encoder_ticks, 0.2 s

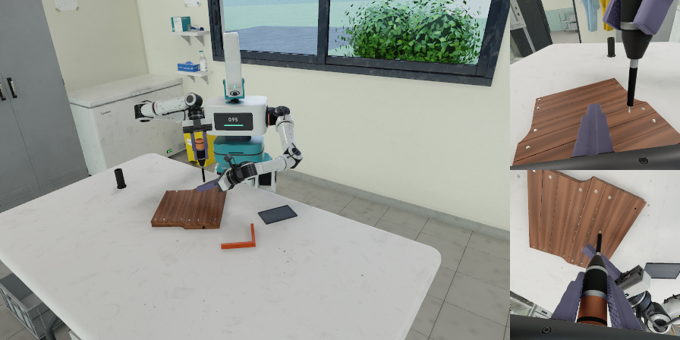R joints 112 36 -81 111 -93 86 -122, 496 -80 237, 51 18 -84, -33 94 0, 36. L joints 66 16 -56 63 -66 70 -65, 545 -86 104, -13 -90 -42, -99 13 3, 0. Torso joints 216. Base. Camera 1914 384 875, -89 -14 -44, -14 99 -4
3318,2460,1123,3316,986,3021,657,36,2800,2225,1407,2761,1301,2842,1308,0,216,0,0,2048

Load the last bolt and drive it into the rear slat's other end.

3320,2433,1124,3383,992,3000,697,0,2864,2223,1330,2818,1203,2796,1464,3,217,0,0,2048
